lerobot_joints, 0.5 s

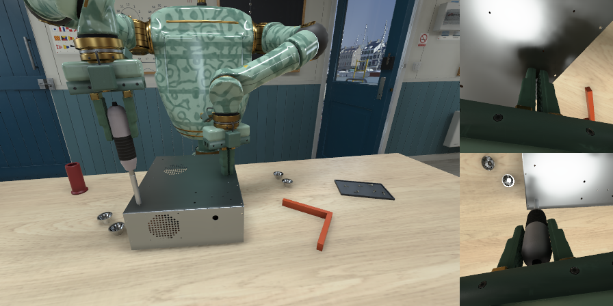R joints 104 27 -108 71 -104 93 7, 570 -177 264, -1 4 -100, -13 99 5, 31. L joints 89 12 -111 84 108 -79 116, 462 31 120, 0 0 -100, -32 95 -1, 5. Torso joints 368. Base. Camera 981 -32 364, -93 13 -35, 14 99 -1
{"right_j1.pos": 103.8, "right_j2.pos": 26.5, "right_j3.pos": -107.9, "right_j4.pos": 71.2, "right_j5.pos": -104.0, "right_j6.pos": 93.3, "right_j7.pos": 6.7, "right_grip.pos": 28, "left_j1.pos": 88.7, "left_j2.pos": 11.9, "left_j3.pos": -110.7, "left_j4.pos": 84.0, "left_j5.pos": 107.9, "left_j6.pos": -79.3, "left_j7.pos": 115.6, "left_grip.pos": 4, "t1.pos": 367.8, "forward.pos": 0.0, "left.pos": 0.0, "turn_left.pos": 0.0}

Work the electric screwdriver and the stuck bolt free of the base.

{"right_j1.pos": 103.9, "right_j2.pos": 25.7, "right_j3.pos": -108.2, "right_j4.pos": 69.4, "right_j5.pos": -103.2, "right_j6.pos": 94.8, "right_j7.pos": 4.9, "right_grip.pos": 19, "left_j1.pos": 87.6, "left_j2.pos": 11.7, "left_j3.pos": -111.1, "left_j4.pos": 83.0, "left_j5.pos": 106.9, "left_j6.pos": -78.6, "left_j7.pos": 115.0, "left_grip.pos": 3, "t1.pos": 367.3, "forward.pos": 0.0, "left.pos": 0.0, "turn_left.pos": 0.0}
